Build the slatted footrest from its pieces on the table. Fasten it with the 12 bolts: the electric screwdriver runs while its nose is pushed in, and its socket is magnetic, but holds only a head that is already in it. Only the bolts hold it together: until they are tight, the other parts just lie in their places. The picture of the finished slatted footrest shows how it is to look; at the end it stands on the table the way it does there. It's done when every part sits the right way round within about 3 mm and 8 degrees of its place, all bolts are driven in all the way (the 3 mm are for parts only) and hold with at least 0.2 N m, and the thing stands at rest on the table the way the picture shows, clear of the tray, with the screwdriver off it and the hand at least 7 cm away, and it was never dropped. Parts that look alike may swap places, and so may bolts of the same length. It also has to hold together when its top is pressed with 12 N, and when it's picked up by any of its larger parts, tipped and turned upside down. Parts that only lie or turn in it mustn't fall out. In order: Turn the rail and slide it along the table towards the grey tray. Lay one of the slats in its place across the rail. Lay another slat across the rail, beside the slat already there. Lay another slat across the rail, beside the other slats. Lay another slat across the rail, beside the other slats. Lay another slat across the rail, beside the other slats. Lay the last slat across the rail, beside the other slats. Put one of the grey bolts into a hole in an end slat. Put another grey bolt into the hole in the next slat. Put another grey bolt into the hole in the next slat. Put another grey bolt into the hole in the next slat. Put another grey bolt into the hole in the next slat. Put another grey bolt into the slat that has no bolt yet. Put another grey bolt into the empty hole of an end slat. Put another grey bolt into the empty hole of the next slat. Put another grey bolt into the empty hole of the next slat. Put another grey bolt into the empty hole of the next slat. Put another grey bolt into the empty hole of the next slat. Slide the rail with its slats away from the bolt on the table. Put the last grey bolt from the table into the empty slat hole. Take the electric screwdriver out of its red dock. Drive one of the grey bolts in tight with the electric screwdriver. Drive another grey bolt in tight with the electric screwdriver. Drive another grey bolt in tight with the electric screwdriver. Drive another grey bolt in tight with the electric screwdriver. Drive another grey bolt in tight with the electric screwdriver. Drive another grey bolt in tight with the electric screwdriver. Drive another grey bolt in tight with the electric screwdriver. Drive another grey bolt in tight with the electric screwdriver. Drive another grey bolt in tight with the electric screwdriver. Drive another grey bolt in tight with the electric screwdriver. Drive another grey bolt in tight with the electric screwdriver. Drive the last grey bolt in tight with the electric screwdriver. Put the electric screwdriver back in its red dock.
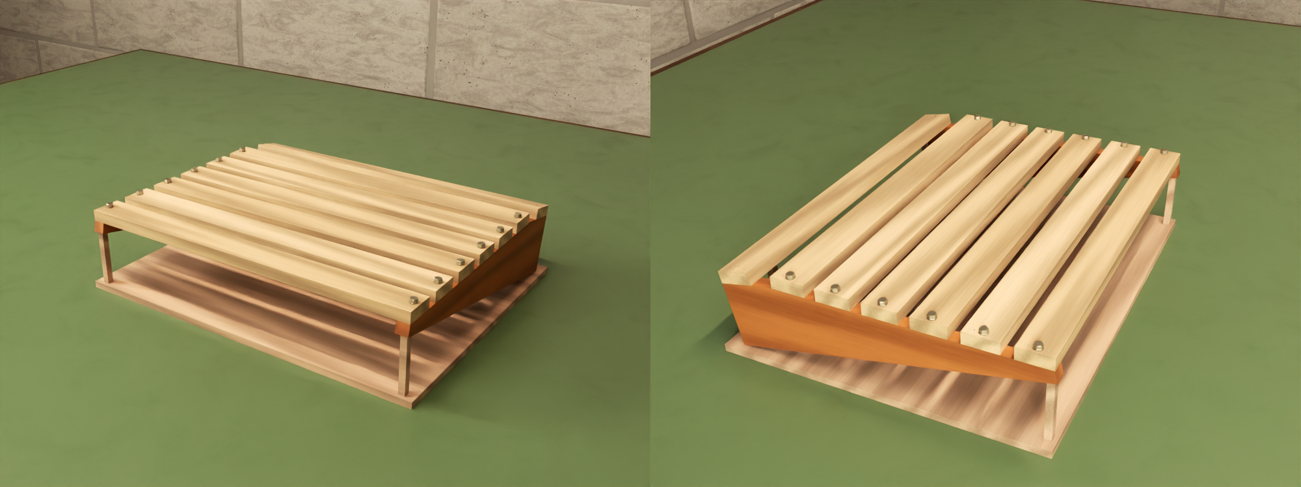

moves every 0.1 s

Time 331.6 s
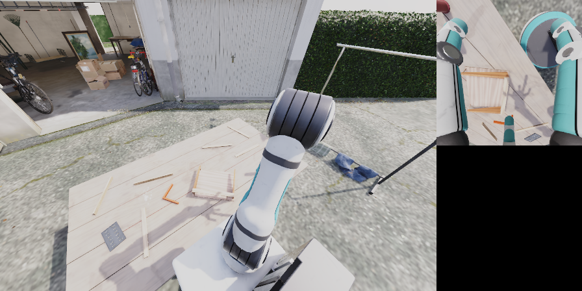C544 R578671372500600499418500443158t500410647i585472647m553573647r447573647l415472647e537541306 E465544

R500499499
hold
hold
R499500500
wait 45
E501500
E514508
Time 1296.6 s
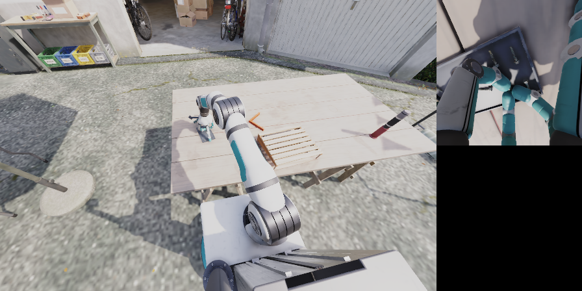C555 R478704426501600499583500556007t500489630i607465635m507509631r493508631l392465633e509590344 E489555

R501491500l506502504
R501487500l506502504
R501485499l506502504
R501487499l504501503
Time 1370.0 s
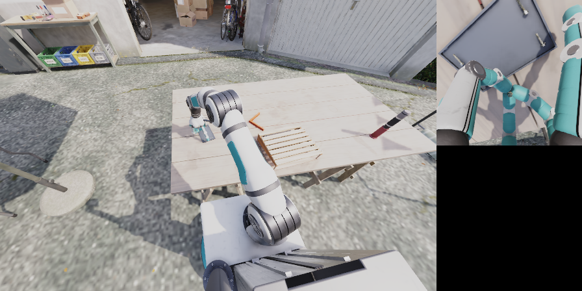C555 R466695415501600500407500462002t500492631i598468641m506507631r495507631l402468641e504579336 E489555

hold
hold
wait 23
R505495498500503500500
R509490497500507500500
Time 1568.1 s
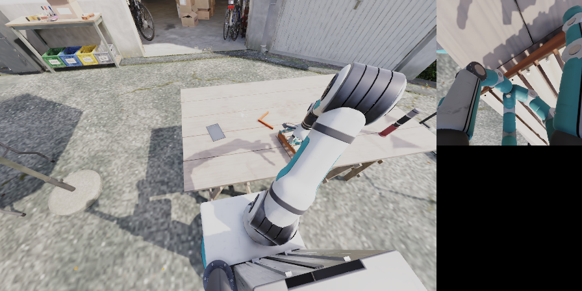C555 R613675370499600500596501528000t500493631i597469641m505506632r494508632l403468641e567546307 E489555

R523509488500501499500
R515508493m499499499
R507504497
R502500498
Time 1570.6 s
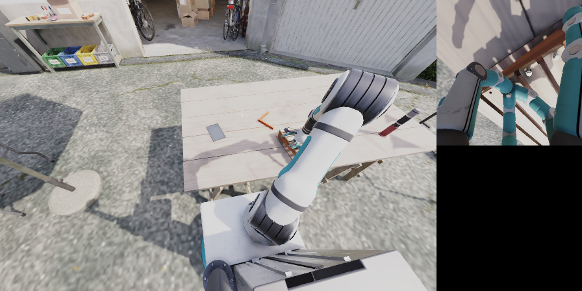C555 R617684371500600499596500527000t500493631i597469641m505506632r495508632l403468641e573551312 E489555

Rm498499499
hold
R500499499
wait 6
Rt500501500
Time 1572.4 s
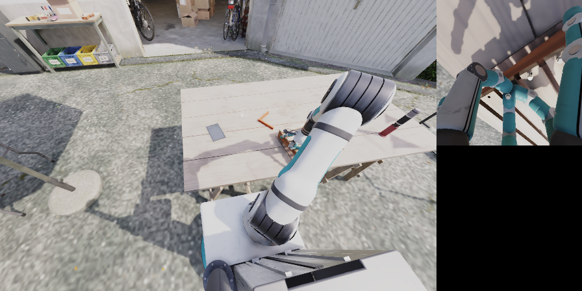C555 R617686371500600500596500527000t500493632i597469641m504506631r495508632l403468641e574552313 E489555

hold
hold
hold
hold
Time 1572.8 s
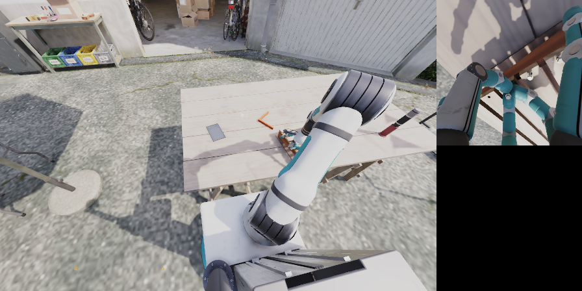C555 R617686371500600500596500527000t500493632i597469641m504506631r495508632l403468641e574552313 E489555

hold
R500500498
R500498498
R500495498
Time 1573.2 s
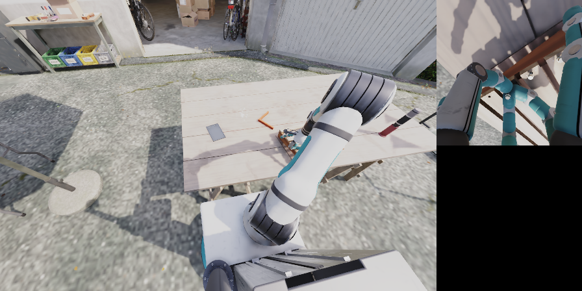C555 R617686371500600500596500527000t500493632i597469641m504506631r495508632l403468641e573552312 E489555

hold
R500497499t500502498
Rm498500499
hold
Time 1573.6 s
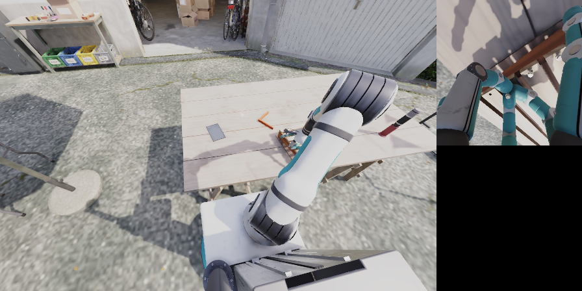C555 R617685371500600500596500527000t500493632i597469641m504506632r494508632l403468641e573552312 E489555

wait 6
R499499499
hold
R499500500
R499502500
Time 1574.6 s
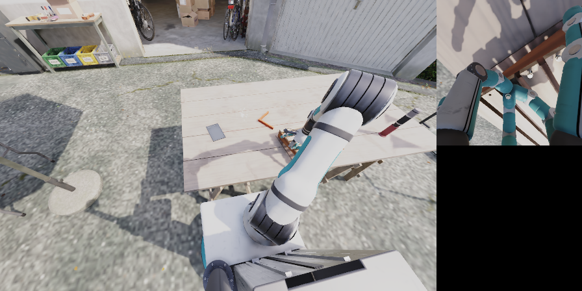C555 R617685371500600500596500527000t500493631i597469641m504506632r494508632l403468641e573552312 E489555

R499503499
R500503499
R500502499
Rm498500500
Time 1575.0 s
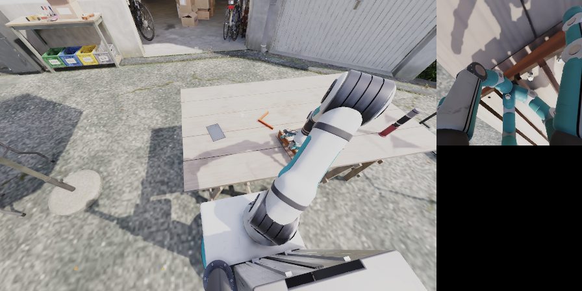C555 R617686371500600500596500527000t500493631i597469641m504506631r494507632l403468641e574552313 E489555

hold
hold
hold
hold
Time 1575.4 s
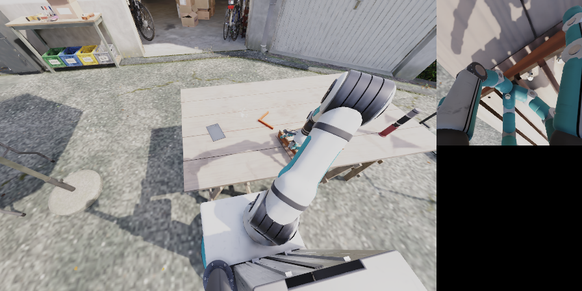C555 R617686371500600500596500527000t500493631i597469641m504506631r494507632l403468641e574552313 E489555

hold
hold
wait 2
Rt500501499m499500500r501499499
Rt500499500m500499500r500499500
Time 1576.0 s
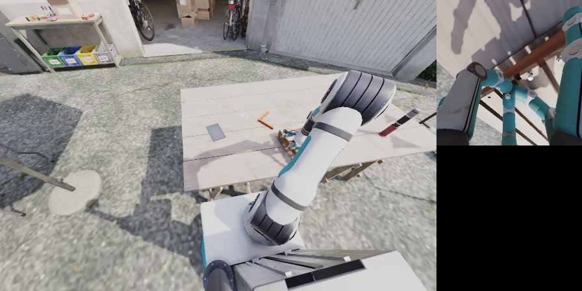C555 R617686371500600500596500527000t500493631i597469641m504506631r494507632l403468641e574552313 E489555

Rm500501500r500501500
Rt500499500i501500499m501502500r499501500l499500499
Rt500498500r499502500
Rt500497501m502503501r498503501
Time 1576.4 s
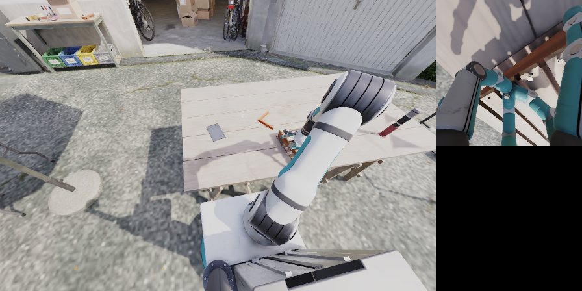C555 R617686371500600500596500527001t500492631i598469640m505506630r494508631l402468640e574552313 E489555

Rt500493501i502499499m504505501r496505501l498499499
Rt500491502i507497495m504506502r495507502l492497495
Rt500490502i509497494r495508502l489496493
Rt500496501i509497493m503504502r496507503l490497492
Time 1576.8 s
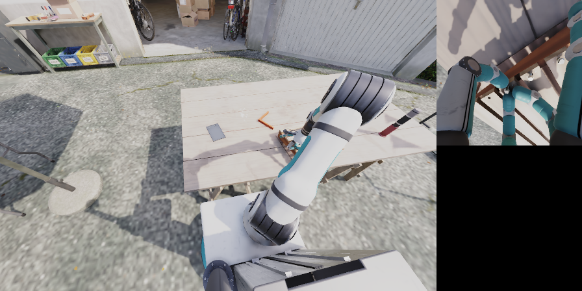C555 R617686371500600500596500527014t500483633i604466637m508510631r491512631l395466636e574552313 E489555

Rt500501500i508497494m503504503r496506503l493498494
Rt500502500i506498495m503504503r497505503
R500499499m503504503l497499498
R500497499m503504503
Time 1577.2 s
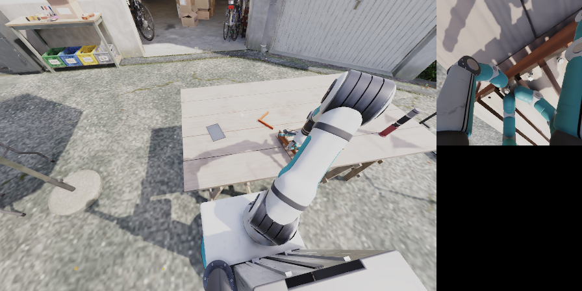C555 R617686371500600500596500527019t500483633i611464631m509513632r488516632l388464630e574552313 E489555

R500491499i502499498l499500499
R500484499r500500501
R499476493t500502500i502499498m498498500r502497500
R499470482m498497499r504495499
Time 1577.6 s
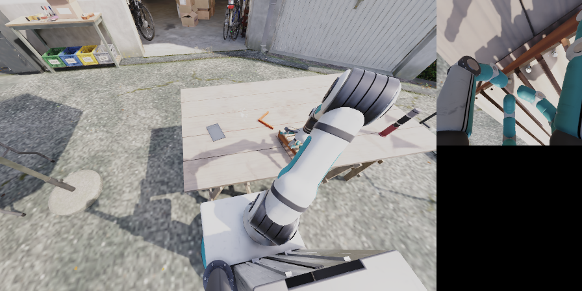C555 R617680370500600500596500527022t500484633i613463629m511515634r488518634l388464629e571549309 E489555

R500473480t500501499m499498498r501498498
R500486489t500503498i499501501m498497497r502497497l502501502
Rt500501500i500500499m499499499r502497499l499500500
R500500500t500500501i501500499
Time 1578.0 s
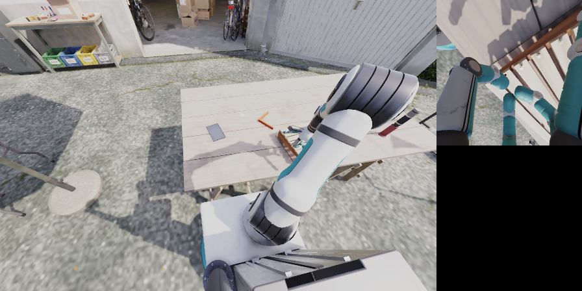C555 R617674365500600500596500527014t500486632i612464630m509512632r490514632l388464630e569545304 E489555

Rm500500501
hold
hold
hold
